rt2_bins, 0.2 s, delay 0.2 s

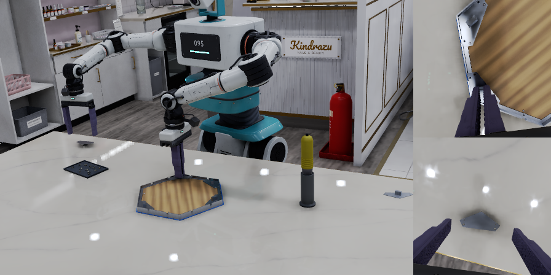R 412 -467 60, 0 0 -100, 39 -92 0, 112. L 422 140 30, 0 0 -100, 96 29 0, 7. Base. Camera 1464 1359 721, -66 -68 -34, -70 71 -7

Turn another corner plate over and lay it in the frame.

0 128 128 128 128 128 128 33 128 128 127 128 128 128 255 128 128 128
